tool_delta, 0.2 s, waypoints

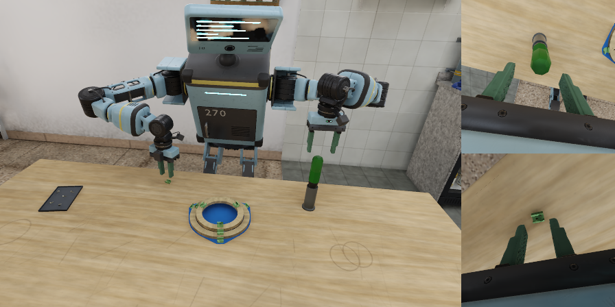R -245 607 953, 1 100 1, 89 0 -45, 34. L 310 411 814, 0 100 0, -100 0 6, 66. Base. Camera 656, 1 47 88, 100 -2 0

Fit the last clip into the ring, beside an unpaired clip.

R500500512500500500500 L500500501 B500500500
